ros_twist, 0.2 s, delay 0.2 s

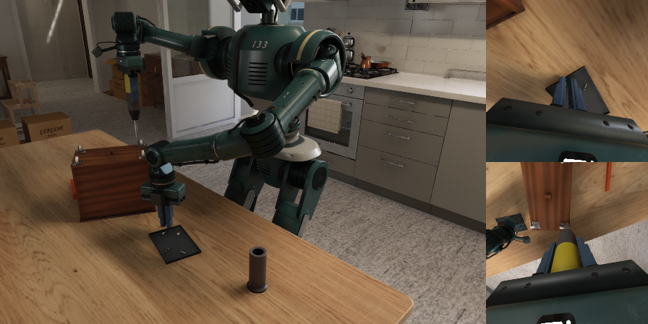R 387 -220 343, 0 -1 -100, -17 -99 1, 37. L 442 23 29, 0 1 -100, -54 84 1, 8. Base. Camera 881 823 577, -62 -68 -38, -74 67 1

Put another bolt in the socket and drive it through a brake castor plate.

right_twist: {linear: {x: -0.002, y: -0.004, z: -0.015}, angular: {x: 0.00, y: 0.00, z: 0.00}}
right_gripper: {position: 0.001}
left_twist: {linear: {x: 0.000, y: 0.000, z: 0.000}, angular: {x: 0.00, y: 0.00, z: 0.00}}
left_gripper: {position: 0.009}
cmd_vel: {linear: {x: 0.000, y: 0.000}, angular: {z: 0.00}}
